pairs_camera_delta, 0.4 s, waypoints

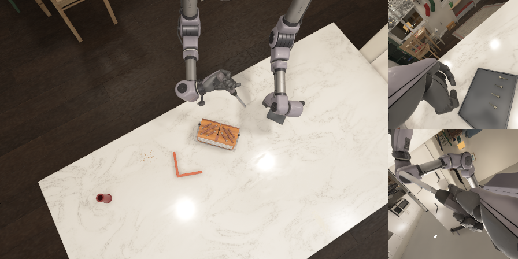R 169 -161 1029, 71 39 -59, 60 -77 21, 0, tips 64 96 78, 20 32 76, 5 29 63, -10 28 59, -27 39 71. L 408 -129 1396, 1 30 95, 47 84 -27, 1, tips 15 -35 108, 22 -58 109, 5 -44 74, -11 -40 66, -27 -38 59. Base. Camera 1358, 0 -29 -96

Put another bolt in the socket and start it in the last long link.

R: position x=+0 y=+0 z=+0 rotation rx=+0.1 ry=-0.1 rz=+0.0 thumb thumb_x=+1 thumb_y=-1 thumb_z=+2 index index_x=+0 index_y=+0 index_z=-6 middle middle_x=+0 middle_y=+2 middle_z=-4 ring ring_x=+0 ring_y=+1 ring_z=-4 little little_x=+0 little_y=+0 little_z=-2 | L: position x=+6 y=-4 z=+8 rotation rx=+0.9 ry=+1.5 rz=+7.2 grip=-1 thumb thumb_x=+0 thumb_y=-1 thumb_z=+0 index index_x=+0 index_y=+0 index_z=+0 middle middle_x=+0 middle_y=+0 middle_z=+0 ring ring_x=+0 ring_y=+0 ring_z=-1 little little_x=+0 little_y=+0 little_z=-1
